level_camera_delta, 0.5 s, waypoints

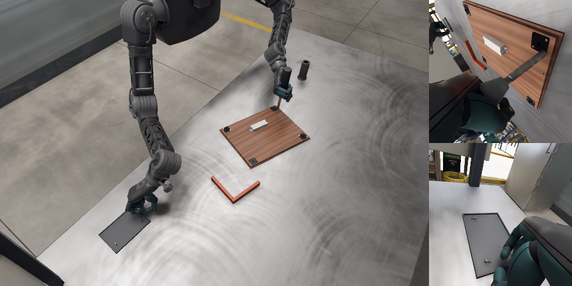R -243 940 482, 4 97 -25, -99 0 -16, 7, tips 17 32 106, 18 63 107, 6 43 74, -10 40 66. L 338 840 961, 74 25 -63, 67 -32 66, 0, tips 37 -65 101, 20 -35 72, 6 -34 71, -9 -30 68. Base. Camera 962, 0 76 65, 100 0 0

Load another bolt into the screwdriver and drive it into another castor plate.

R500500501500500500499t500501500i500499500m500500499r500500499 L500505502499501498500t497494497i502491484m501490483r498488481 B500500500
